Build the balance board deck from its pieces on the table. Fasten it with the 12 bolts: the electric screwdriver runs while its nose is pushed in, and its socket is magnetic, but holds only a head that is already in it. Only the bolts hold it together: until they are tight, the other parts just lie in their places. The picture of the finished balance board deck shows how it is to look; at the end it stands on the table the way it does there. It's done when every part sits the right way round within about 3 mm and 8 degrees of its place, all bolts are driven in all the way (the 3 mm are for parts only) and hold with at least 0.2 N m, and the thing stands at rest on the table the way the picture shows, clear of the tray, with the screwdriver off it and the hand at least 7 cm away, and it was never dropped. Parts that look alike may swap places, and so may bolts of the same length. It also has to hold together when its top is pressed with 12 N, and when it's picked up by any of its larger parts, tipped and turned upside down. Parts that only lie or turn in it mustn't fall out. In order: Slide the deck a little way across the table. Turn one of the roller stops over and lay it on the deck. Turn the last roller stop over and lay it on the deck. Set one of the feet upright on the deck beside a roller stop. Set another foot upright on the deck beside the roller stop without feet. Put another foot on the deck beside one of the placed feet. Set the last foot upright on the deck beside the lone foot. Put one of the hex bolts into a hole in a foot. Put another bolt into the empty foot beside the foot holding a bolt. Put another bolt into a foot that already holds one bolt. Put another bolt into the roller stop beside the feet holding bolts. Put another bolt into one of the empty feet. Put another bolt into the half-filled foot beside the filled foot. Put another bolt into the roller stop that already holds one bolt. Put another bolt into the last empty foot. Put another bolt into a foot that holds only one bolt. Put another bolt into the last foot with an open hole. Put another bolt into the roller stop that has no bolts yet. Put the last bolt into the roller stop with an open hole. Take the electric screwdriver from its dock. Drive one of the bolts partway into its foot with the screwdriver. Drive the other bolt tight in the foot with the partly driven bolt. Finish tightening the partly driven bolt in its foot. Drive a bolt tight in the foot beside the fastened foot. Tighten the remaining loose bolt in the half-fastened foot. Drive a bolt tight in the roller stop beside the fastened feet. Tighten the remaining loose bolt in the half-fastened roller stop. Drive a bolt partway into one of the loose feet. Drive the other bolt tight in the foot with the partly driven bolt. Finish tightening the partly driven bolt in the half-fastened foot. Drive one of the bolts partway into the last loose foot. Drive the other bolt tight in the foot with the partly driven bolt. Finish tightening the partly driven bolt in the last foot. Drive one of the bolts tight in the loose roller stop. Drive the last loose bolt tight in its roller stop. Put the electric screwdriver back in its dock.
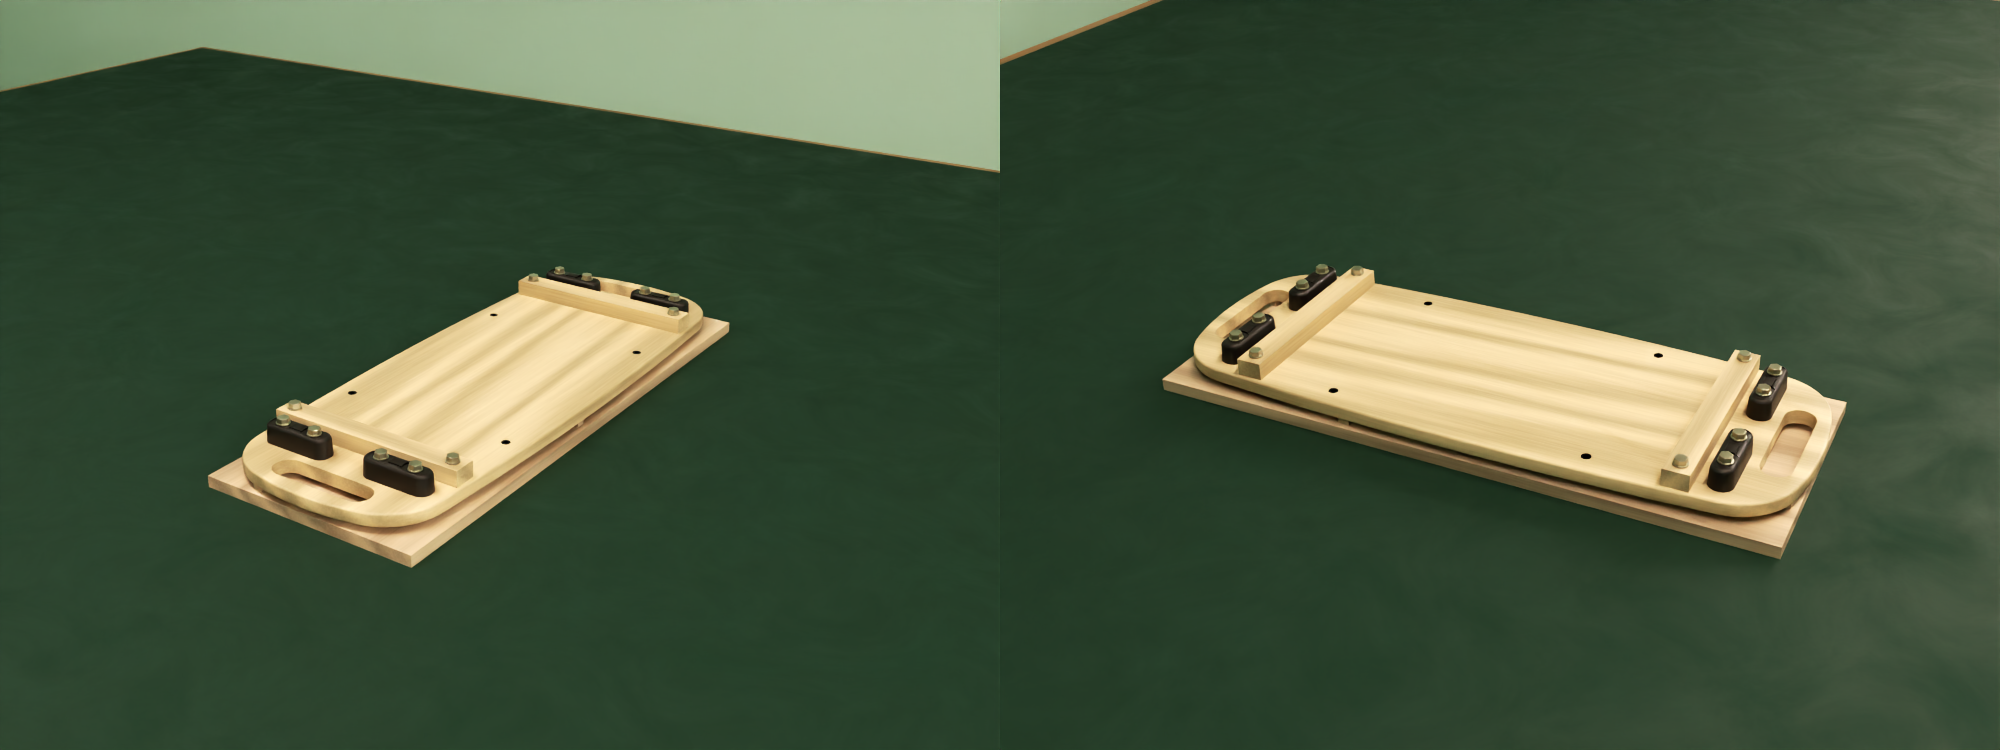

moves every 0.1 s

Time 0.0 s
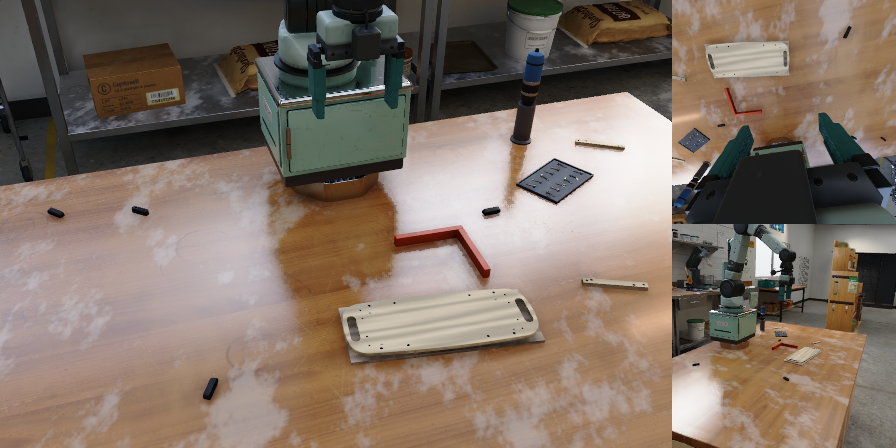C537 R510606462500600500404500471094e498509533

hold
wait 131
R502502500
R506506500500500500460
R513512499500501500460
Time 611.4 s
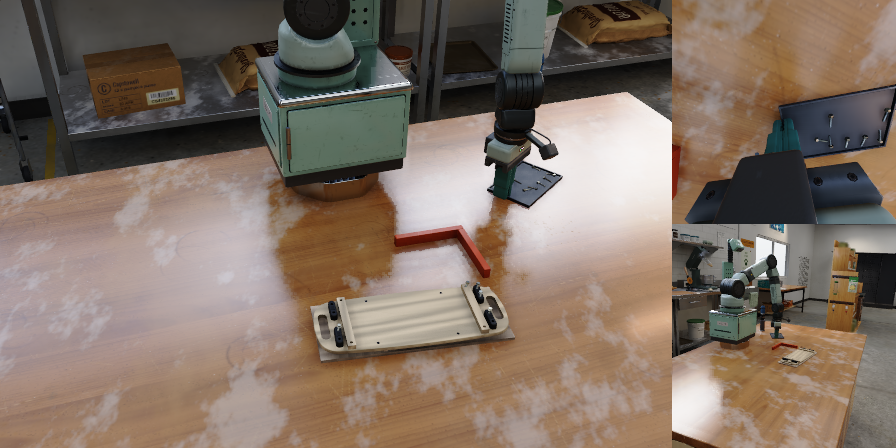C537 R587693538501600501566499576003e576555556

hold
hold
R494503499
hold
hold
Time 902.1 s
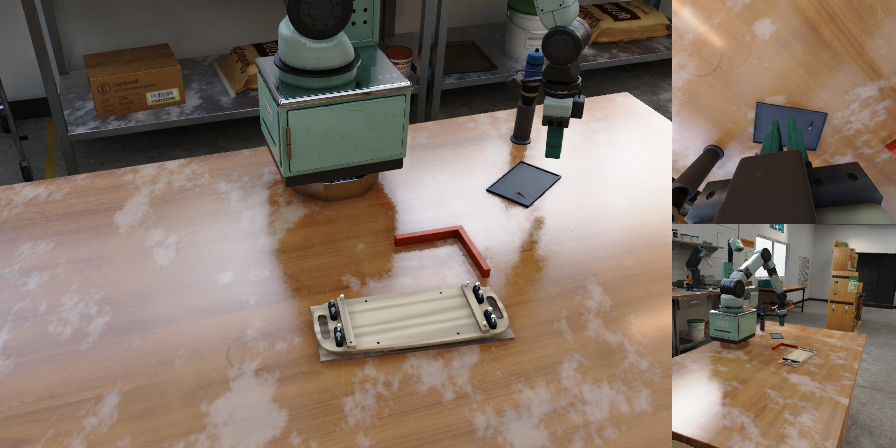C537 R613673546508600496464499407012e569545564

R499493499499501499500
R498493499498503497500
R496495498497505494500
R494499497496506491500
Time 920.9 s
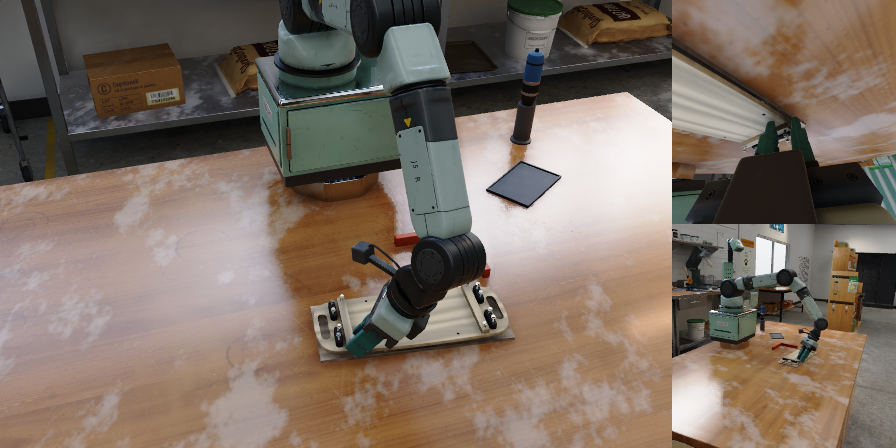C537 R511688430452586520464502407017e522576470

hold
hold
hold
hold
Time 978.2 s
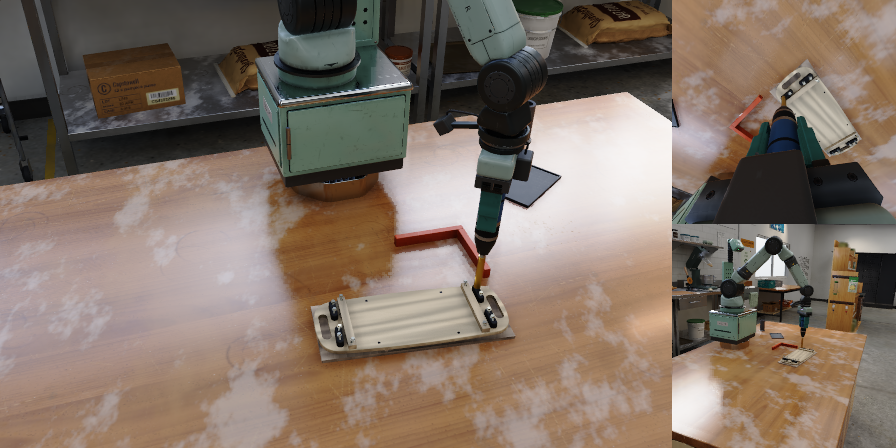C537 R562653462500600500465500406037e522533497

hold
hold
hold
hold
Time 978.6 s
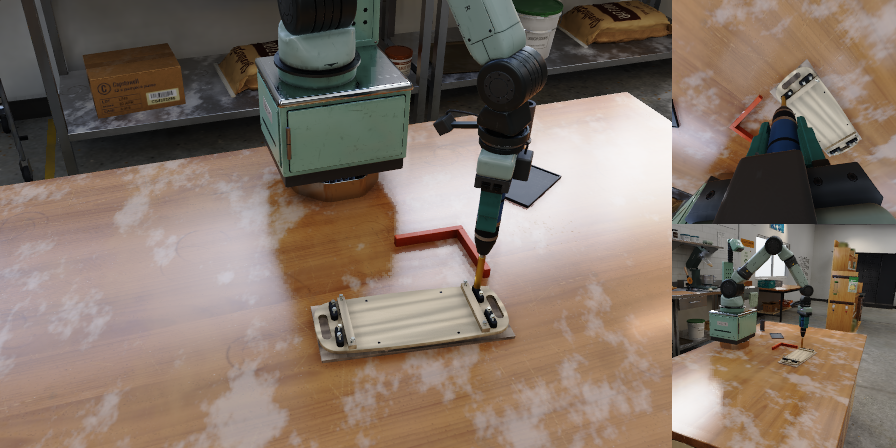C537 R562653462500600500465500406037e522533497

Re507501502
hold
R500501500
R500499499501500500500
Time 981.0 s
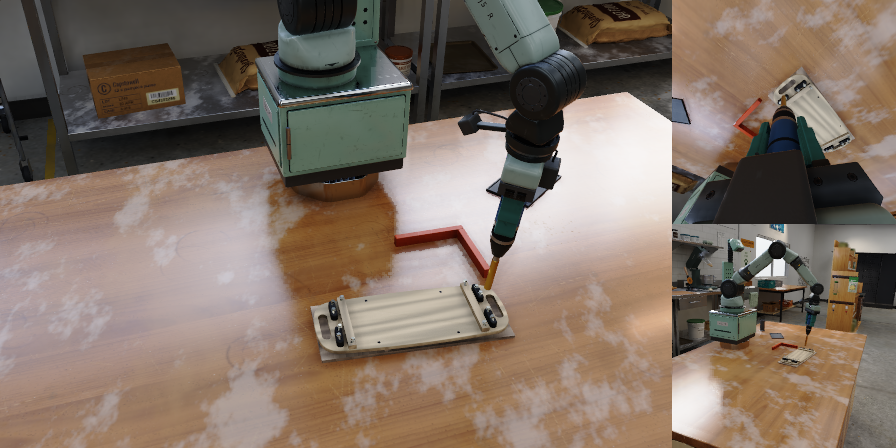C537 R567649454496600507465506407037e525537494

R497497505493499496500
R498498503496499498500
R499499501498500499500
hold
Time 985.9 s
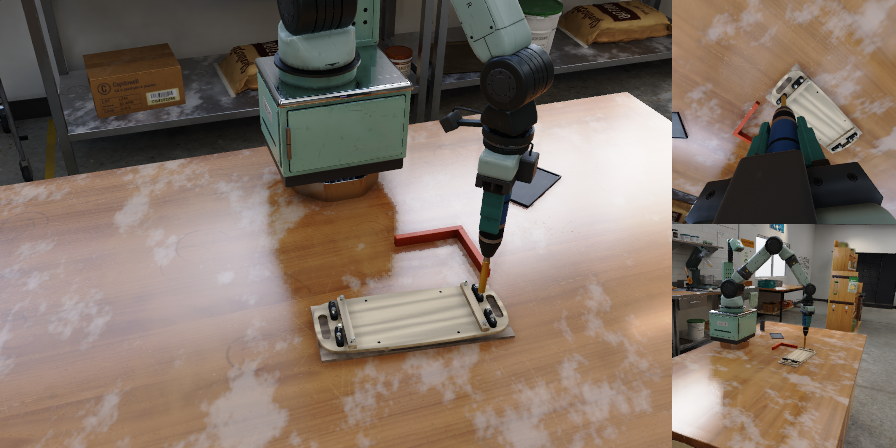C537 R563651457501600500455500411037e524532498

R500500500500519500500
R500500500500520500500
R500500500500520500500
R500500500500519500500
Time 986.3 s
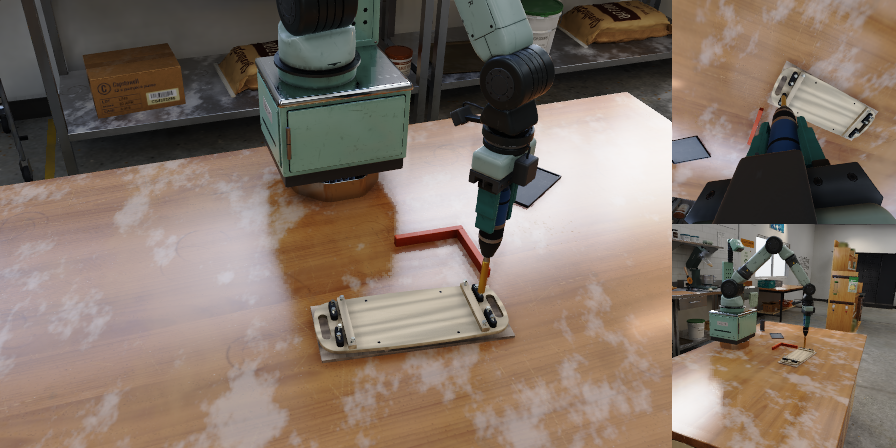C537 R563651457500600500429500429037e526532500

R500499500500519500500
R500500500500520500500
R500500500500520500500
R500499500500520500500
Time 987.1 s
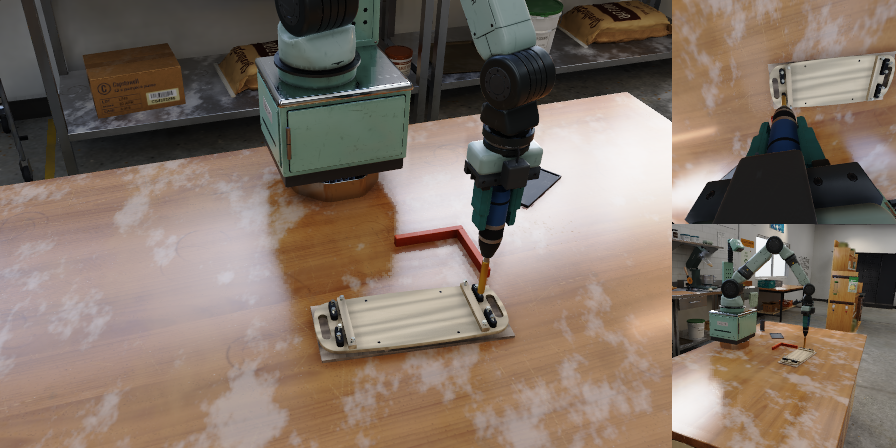C537 R563651457500600500403500477037e531532503

R500500500500519500500
R500500500500520500500
R500501500500515500500
hold
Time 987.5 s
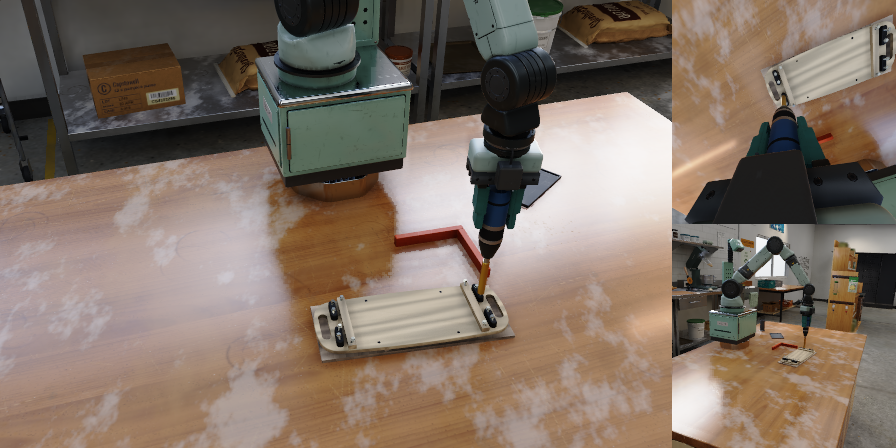C537 R563651457500600500400500503037e533532504

hold
hold
hold
hold
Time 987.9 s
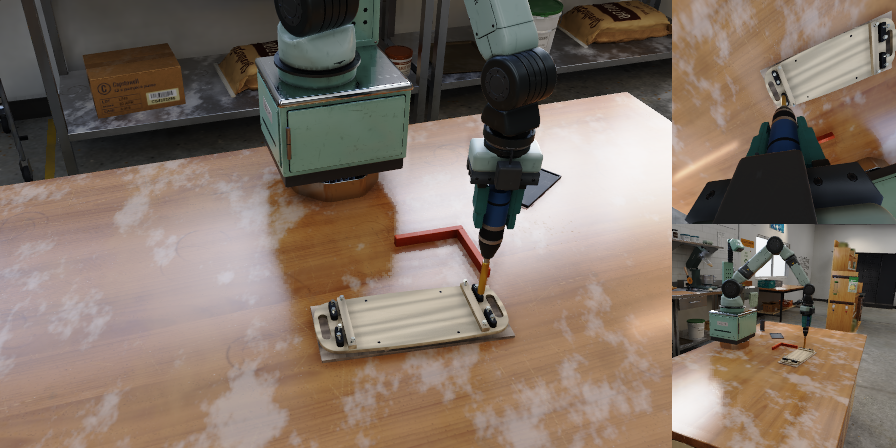C537 R563651457500600500400500504037e533532505

hold
hold
R500501500500501500500
hold
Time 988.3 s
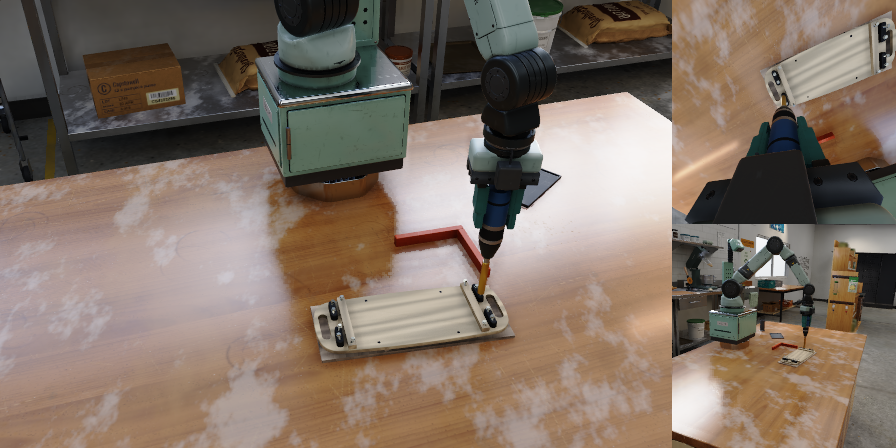C537 R563651457500600500400500504037e533532505

hold
hold
hold
hold
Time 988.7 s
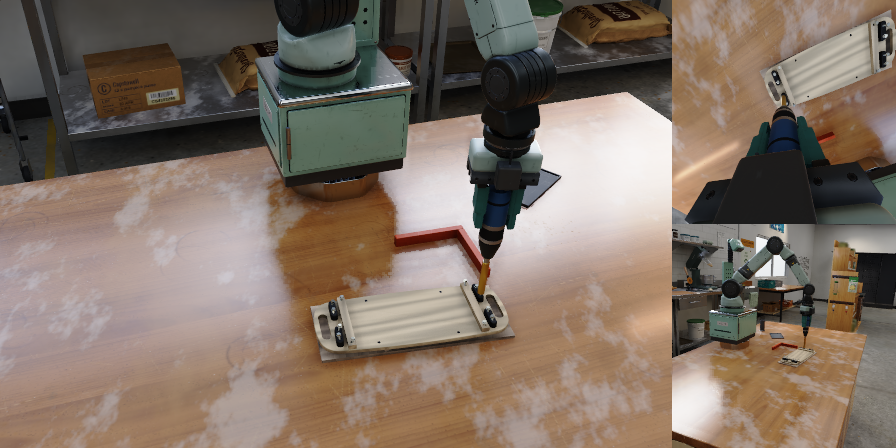C537 R563651457500600500400500505037e534532505

hold
R500502500
R500503500
R500504500
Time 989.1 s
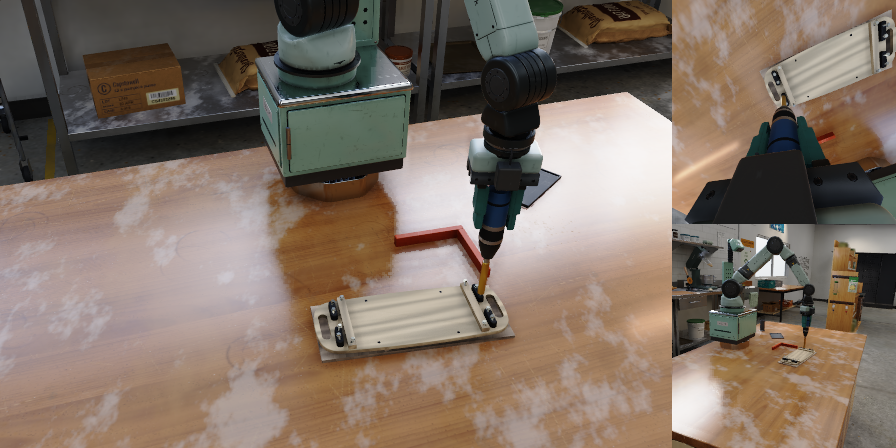C537 R563652457500600500400500505037e534533504

hold
R500503500
R500503500
hold
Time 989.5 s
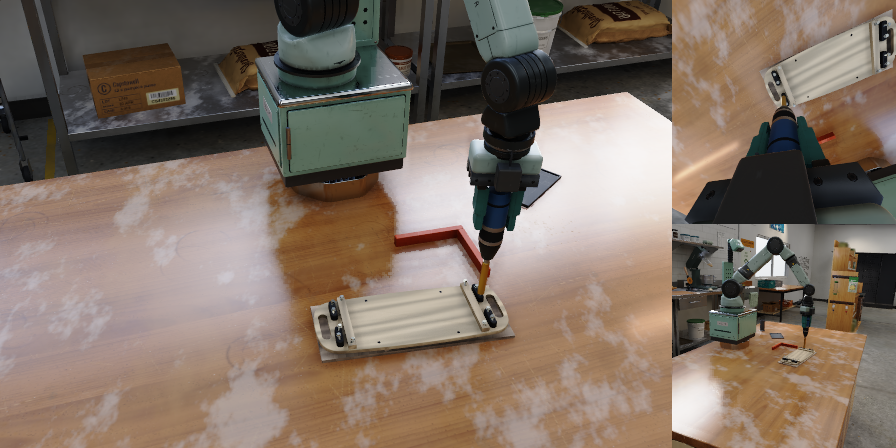C537 R563652457500600500400500504037e534533504

R500503500
R500504500
hold
hold
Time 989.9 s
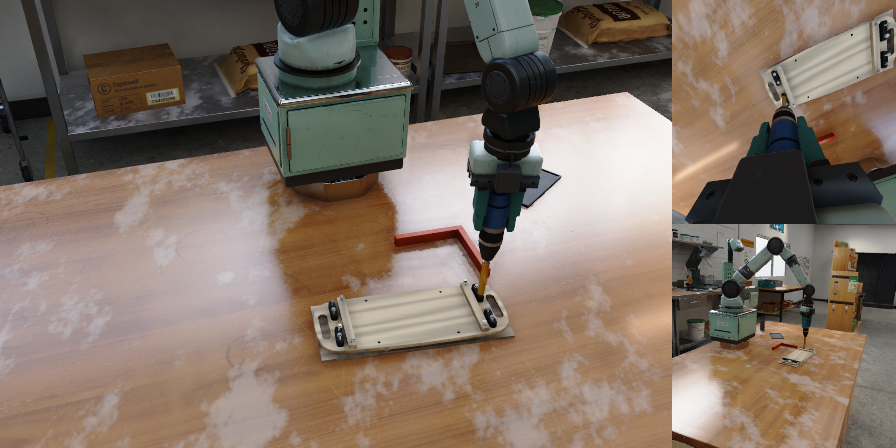C537 R563652457499600500400499504037e534533504

R500504500
hold
hold
hold
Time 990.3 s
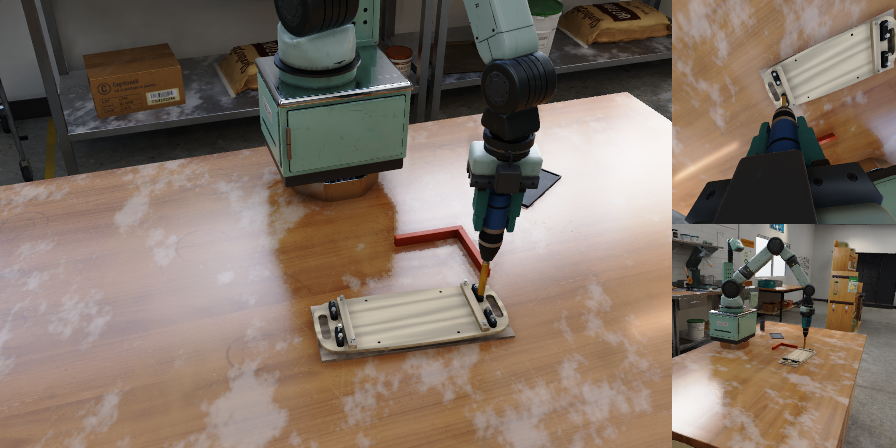C537 R563653457499600500400499505037e534533504

R499504500
hold
hold
R500504500
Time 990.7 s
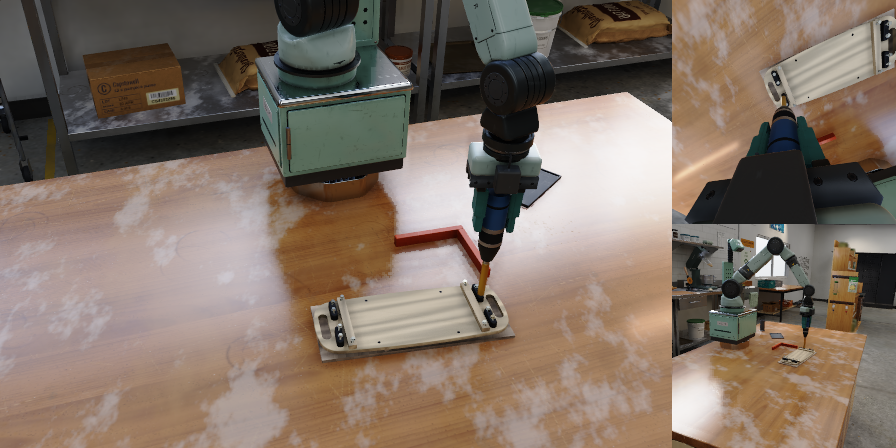C537 R563653457500600500400500504037e534533504

hold
hold
hold
R499504500
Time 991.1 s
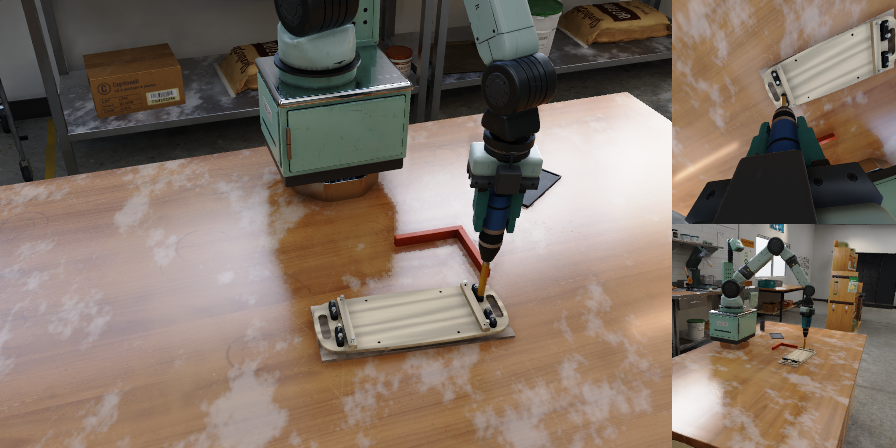C537 R563653457499600500400499504037e534533504

hold
R500504500
hold
hold
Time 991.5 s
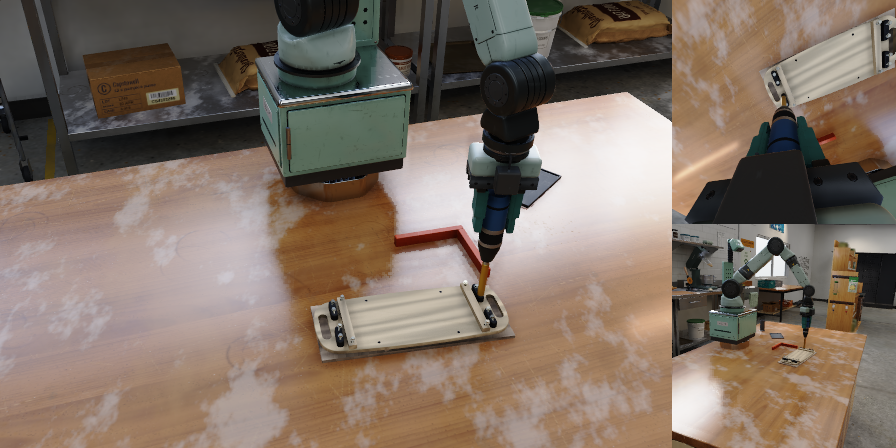C537 R563653457500600500400500504036e534533504

hold
hold
hold
hold
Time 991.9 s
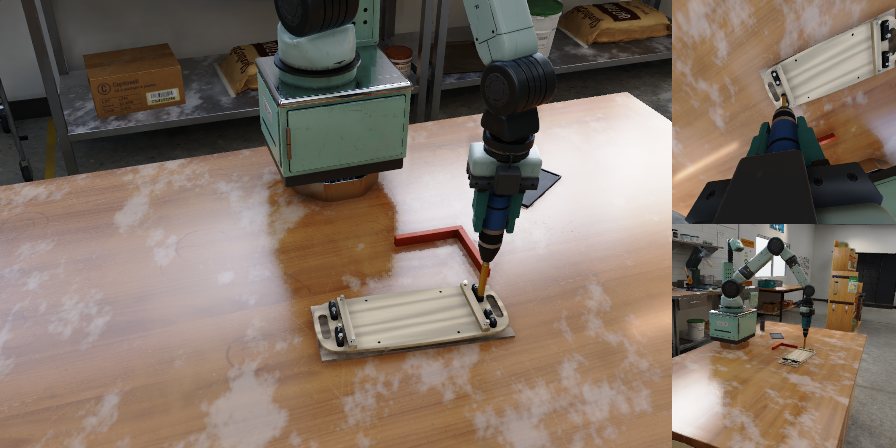C537 R563653457500600500400500504036e534533504

hold
hold
hold
hold
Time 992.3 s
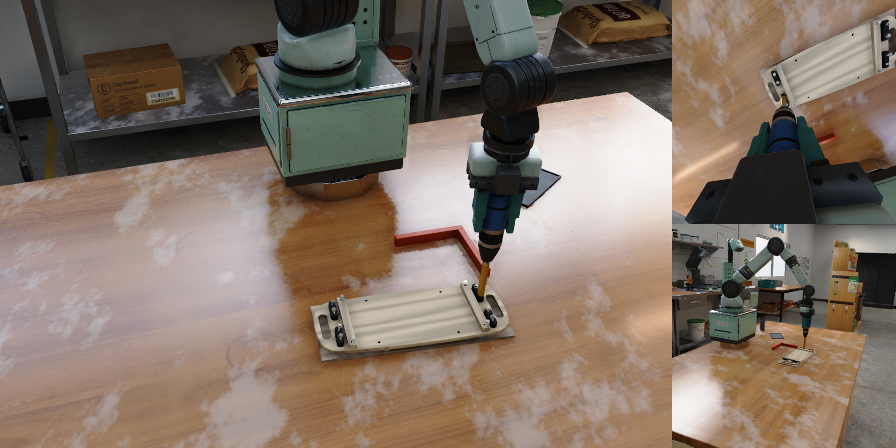C537 R563653457500600500400500504036e534533504

hold
hold
hold
hold
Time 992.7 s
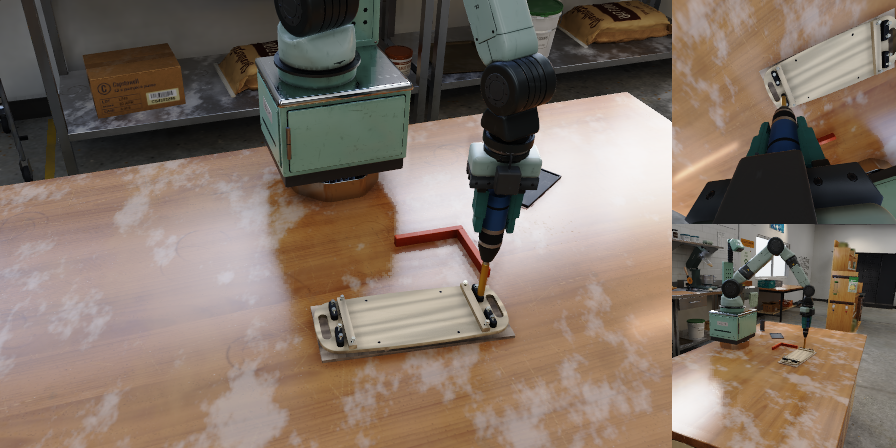C537 R563653457500600500400500504036e534533504

hold
hold
hold
hold
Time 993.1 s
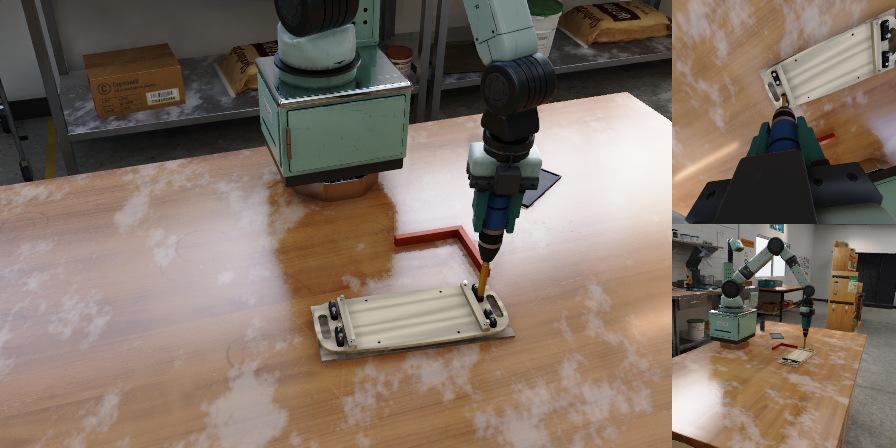C537 R563653457500600500400500504036e534533504

hold
hold
hold
hold
hold
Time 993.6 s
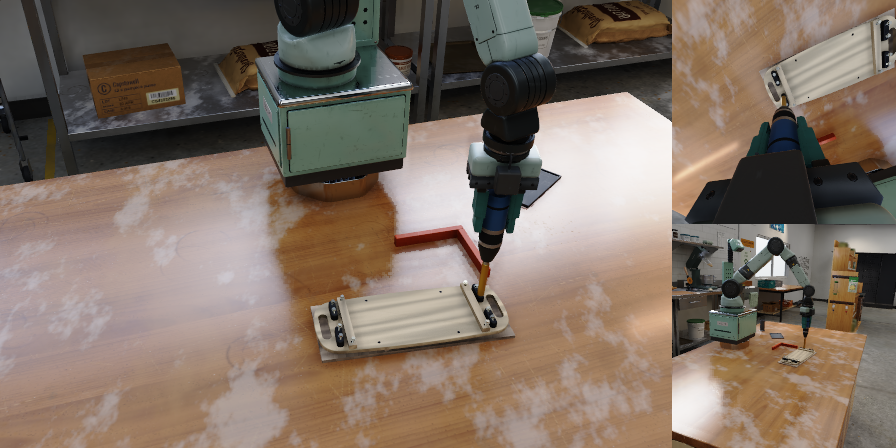C537 R563653457500600500400500504036e534533504

hold
hold
hold
hold
hold
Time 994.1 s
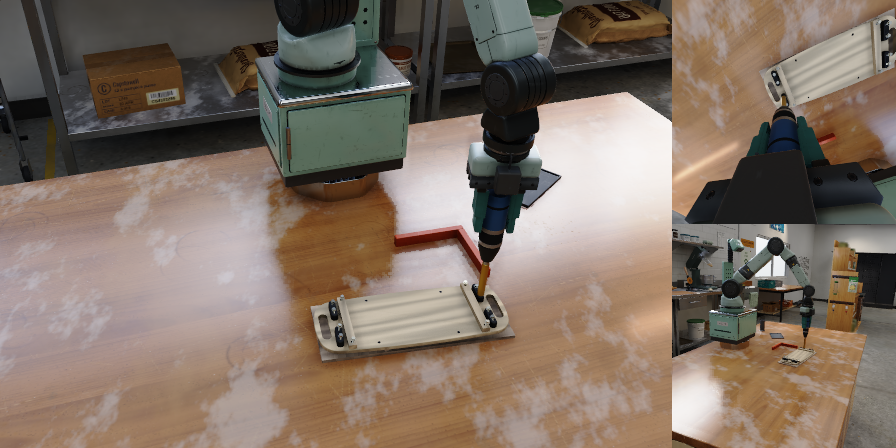C537 R563653457500600500400500505036e534533504

hold
hold
hold
hold
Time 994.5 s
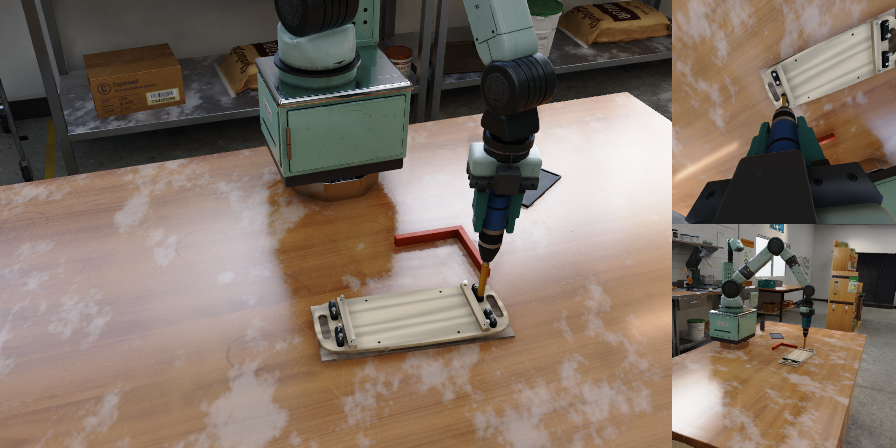C537 R563653457500600500400500505036e534533504

hold
hold
hold
hold
hold
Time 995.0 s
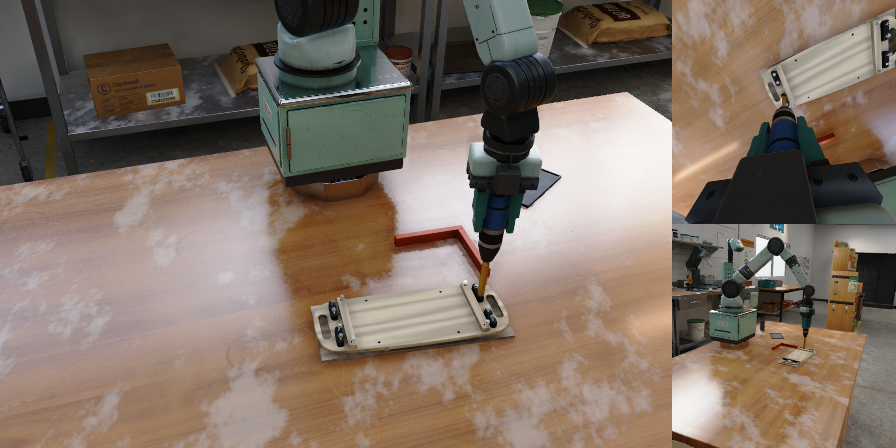C537 R563653457500600500400500505036e534533504

hold
hold
hold
hold
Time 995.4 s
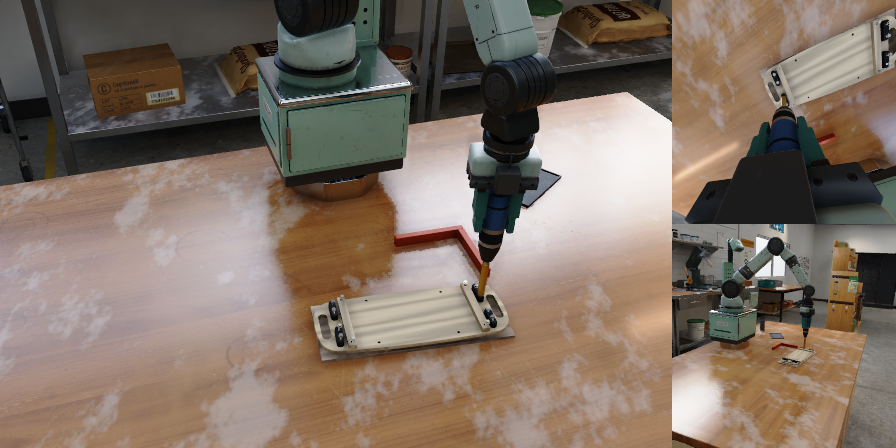C537 R563653457500600500400500505036e534533504

hold
hold
hold
hold
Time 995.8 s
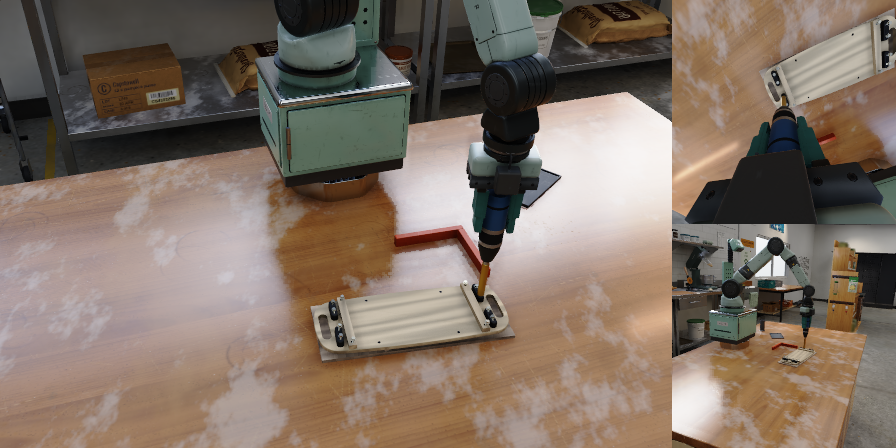C537 R563653457500600500400500505036e534533504

hold
hold
hold
hold
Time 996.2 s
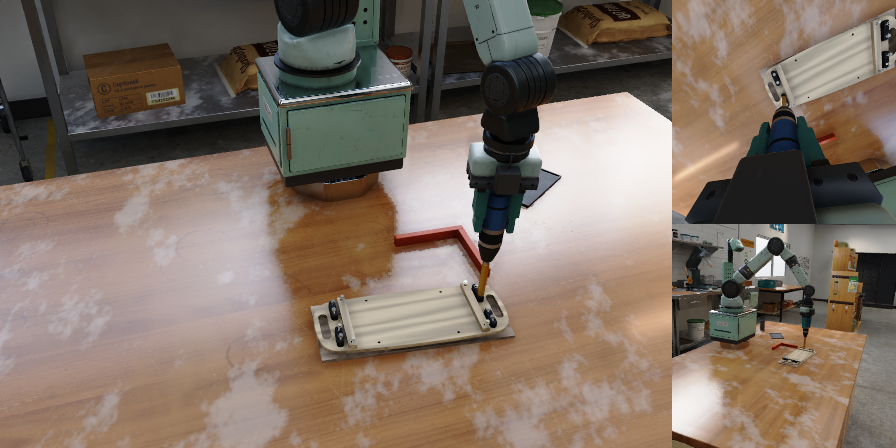C537 R563653457500600500400500505036e534533504

R500503500
R500500500
R500498498501500500500
R501498492506500501500
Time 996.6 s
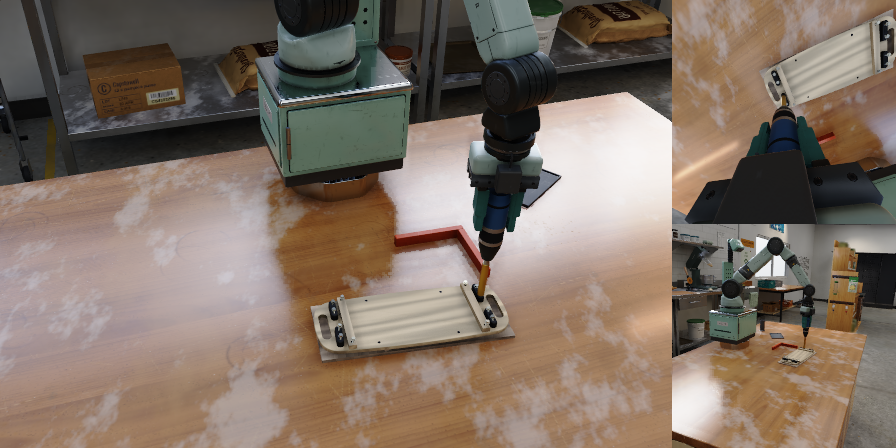C537 R563652456499600501400499504036e534533504

R501499486511500501500
R501500481514500502500
R502501479515500502500
R502502478515500502500
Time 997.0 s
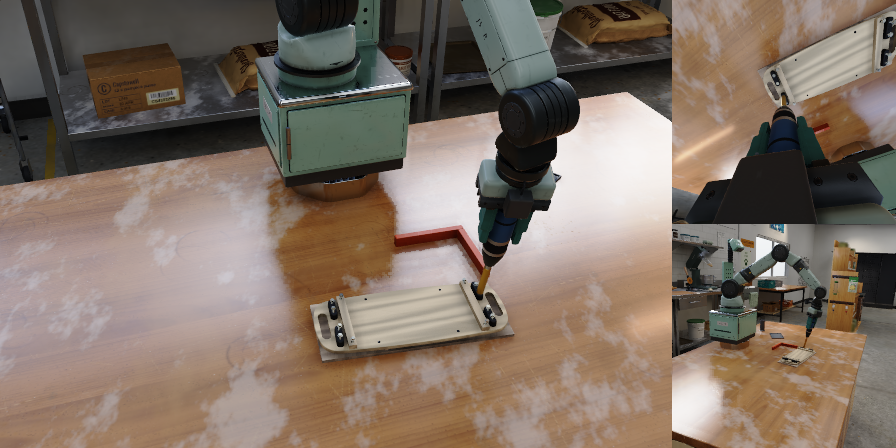C537 R563652449497597524400496504036e533543493

R502505478514500502500
R503507480513500502500
R502506483510500501500
R501500491506500501500
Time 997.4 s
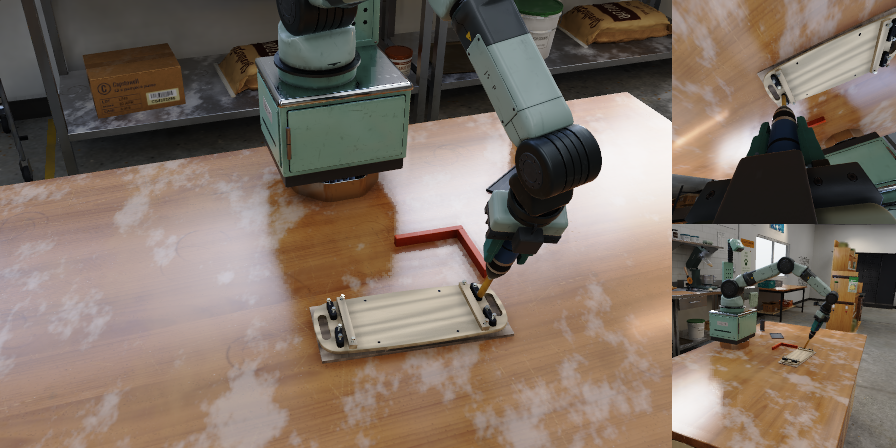C537 R564655442495591541400493503036e534560482

R500494498501500500500
R500488506495500499500
R500486508492500499500
R500489505493500499500
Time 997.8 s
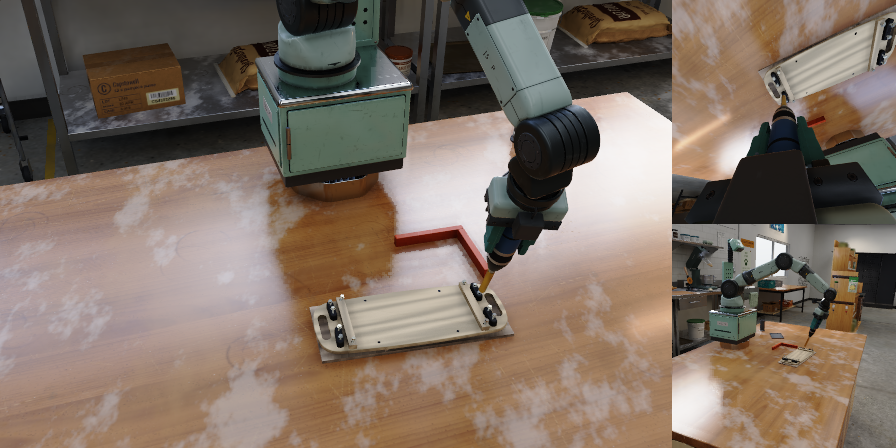C537 R564651444495594535400494503036e533554484

R500494501494500499500
R499496500492500499500
R500494500488500499500
R500493500485500498500
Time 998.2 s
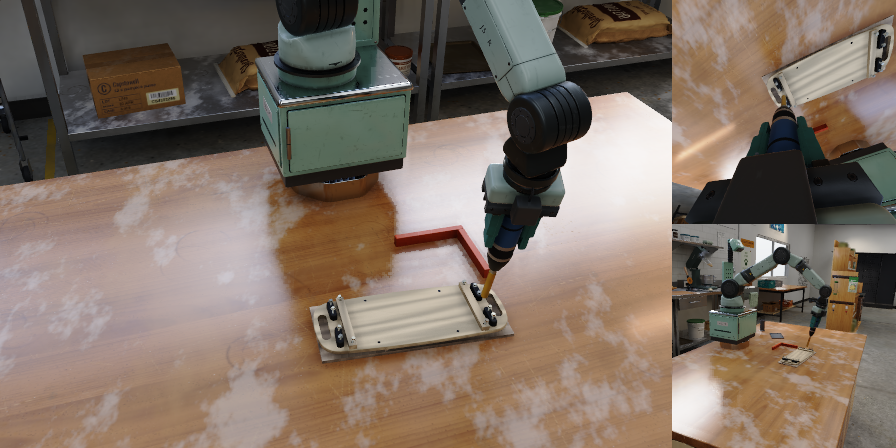C537 R564649444497598521400496504036e533547490

R501494500485500498500
R500495500486500498500
R500497500488500499500
R500497500492500499500
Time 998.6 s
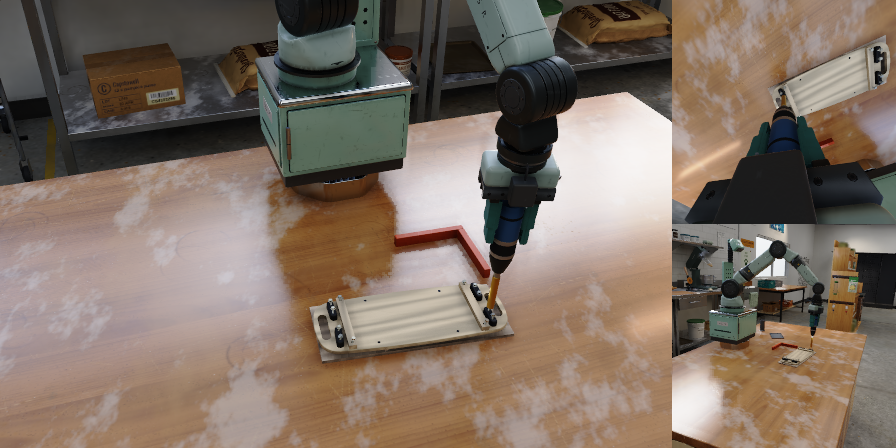C537 R564648444499600504400499504036e533538497

R500498500495500500500
R499498499498500500500
hold
R500499500
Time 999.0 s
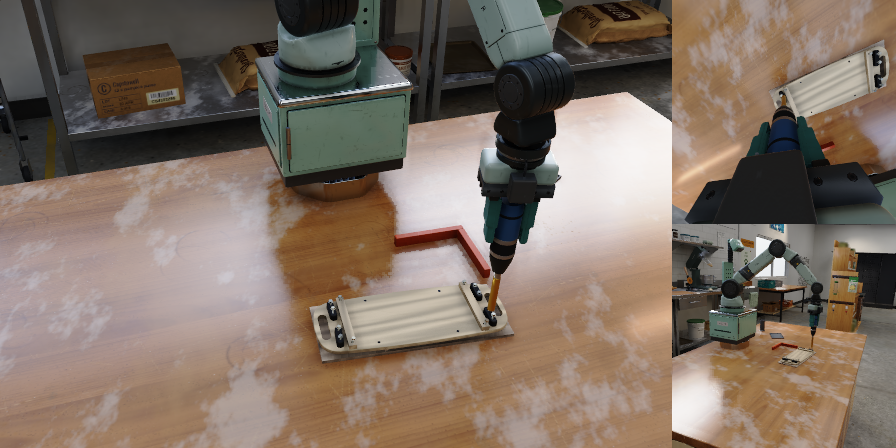C537 R564648444499600500400499504036e533537499

hold
hold
hold
hold
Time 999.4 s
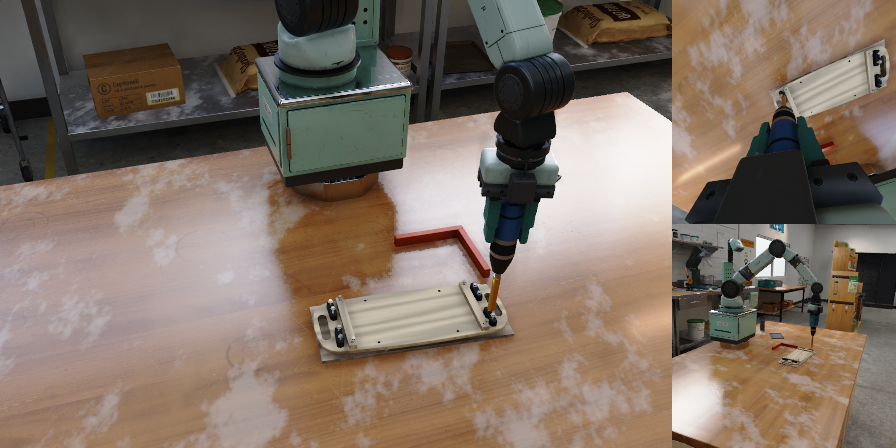C537 R564648444499600500400499504036e533537499

hold
hold
hold
hold
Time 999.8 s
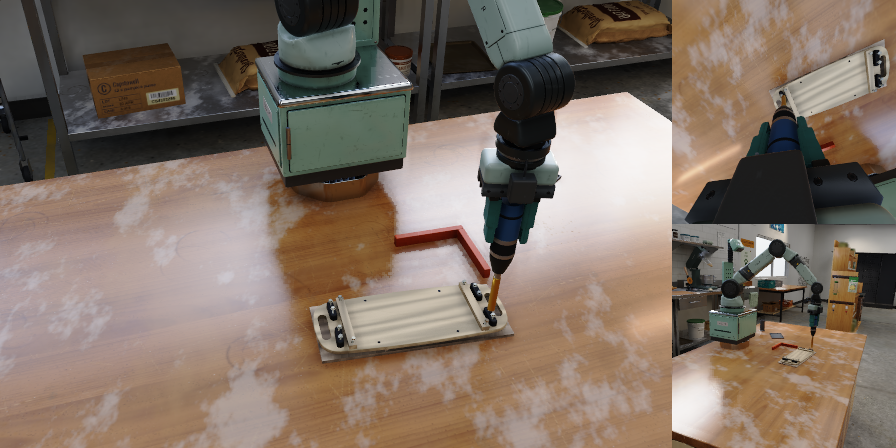C537 R564648444499600500400499504036e533537499

hold
hold
hold
hold
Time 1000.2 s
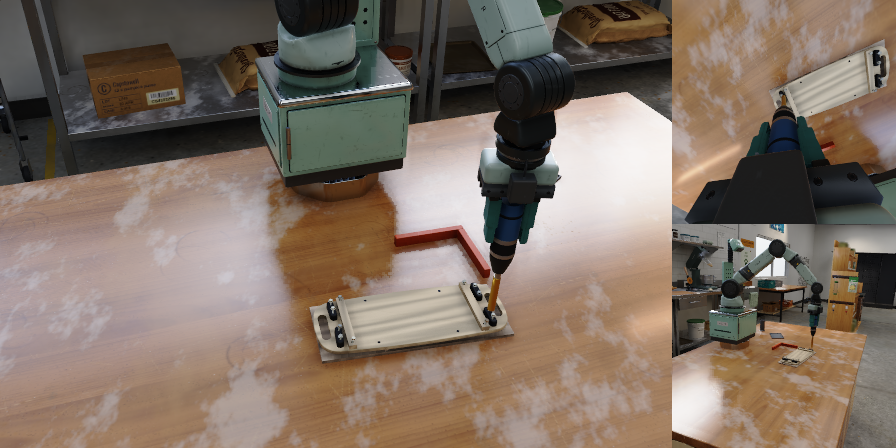C537 R564648444499600500400499504036e533537499

hold
hold
hold
hold
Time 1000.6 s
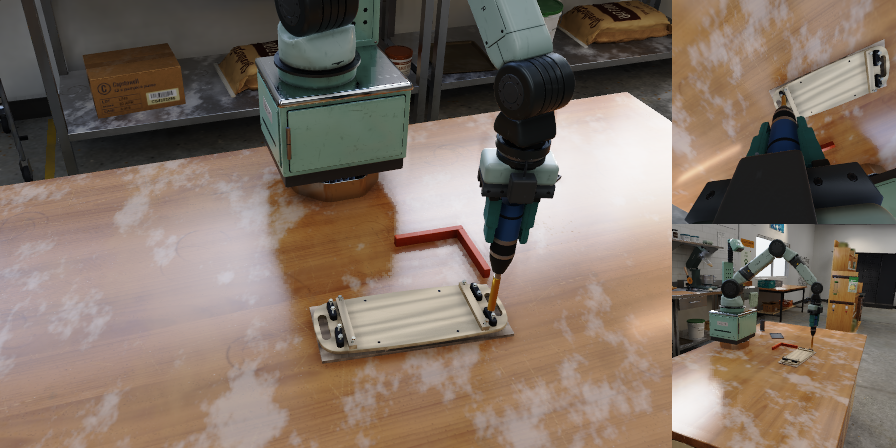C537 R564648444499600500400499504036e533537499

hold
hold
hold
R500499501
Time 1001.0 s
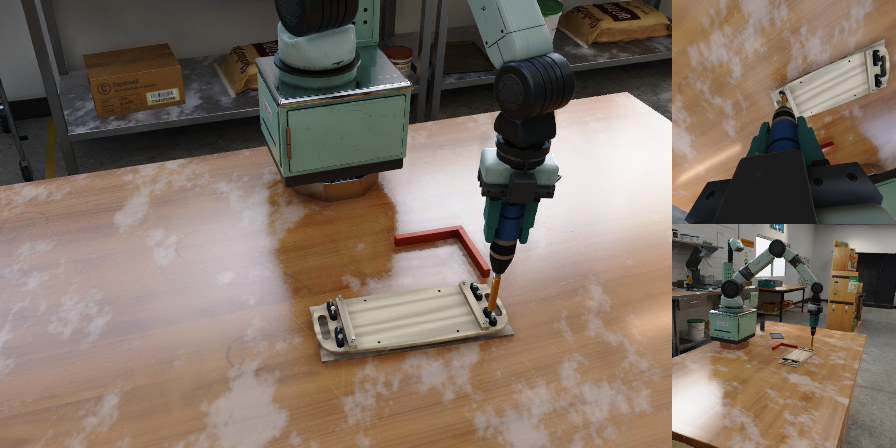C537 R564648444499600500400499504036e533537499

R501500504
R502501508
R503502509
R502502508
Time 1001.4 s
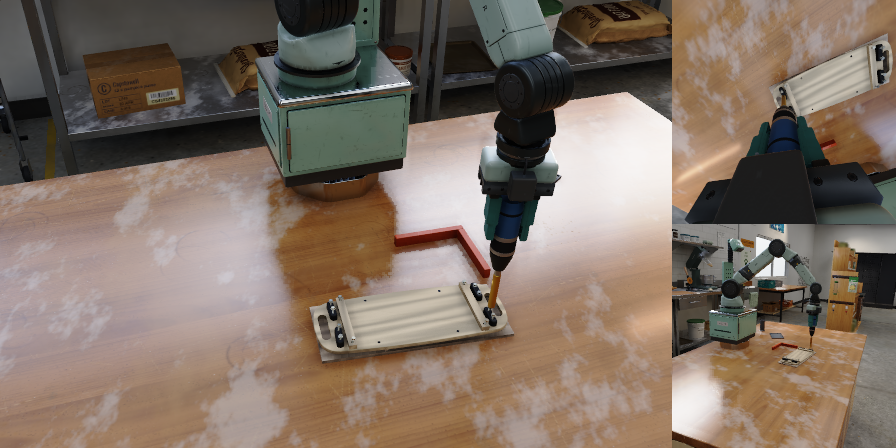C537 R565649447499600500400499504036e534536500

hold
hold
hold
hold
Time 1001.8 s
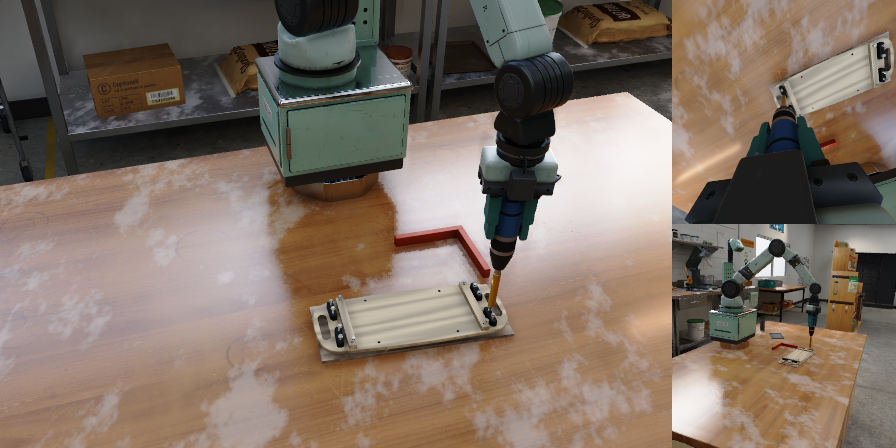C537 R565649447499600500400499504036e534536501

hold
hold
R500499501
R499499501
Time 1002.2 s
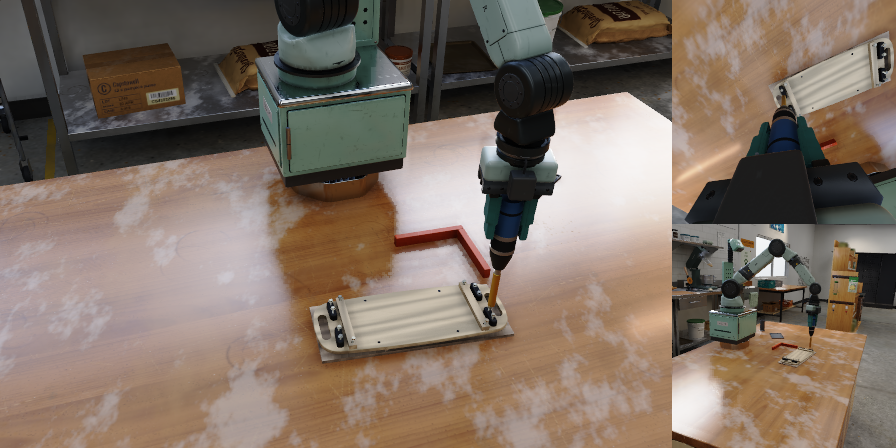C537 R565649448499600500400499504036e534536501

R499499501
hold
hold
hold
